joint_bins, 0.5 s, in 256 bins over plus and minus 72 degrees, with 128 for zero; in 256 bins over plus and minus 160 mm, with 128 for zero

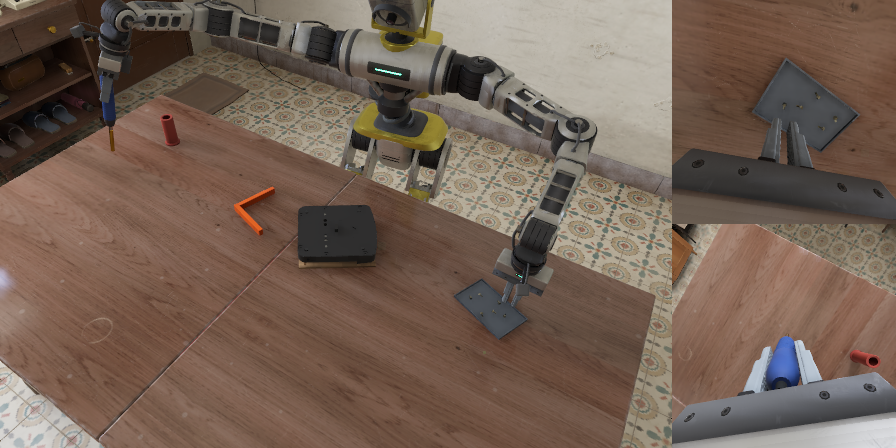R joints 126 68 -110 58 -101 89 -139, 474 -634 1075, 26 -31 -91, -82 -58 -4, 30. L joints 85 63 -99 72 -87 77 -2, 480 456 812, -1 -1 -100, -19 -98 1, 10. Torso joints 350. Base. Camera 1298 362 1748, -66 -28 -70, -40 92 1

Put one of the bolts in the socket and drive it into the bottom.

128 128 128 128 128 128 128 0 125 125 128 122 129 126 130 23 128 128 128 128
